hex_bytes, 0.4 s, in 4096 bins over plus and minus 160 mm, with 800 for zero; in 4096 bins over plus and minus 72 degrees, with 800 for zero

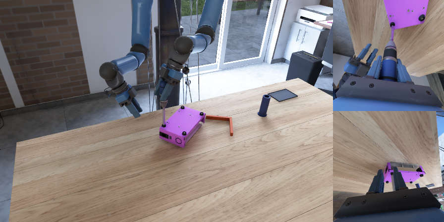R -126 651 939, 49 87 -8, 15 1 99, 28. L -22 548 917, -42 87 -27, 54 0 -84, 38. Base. Camera 1547, 0 56 83, 100 0 0

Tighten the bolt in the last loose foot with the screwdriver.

800800800800800800B2A8297ED802800800800B39800800800
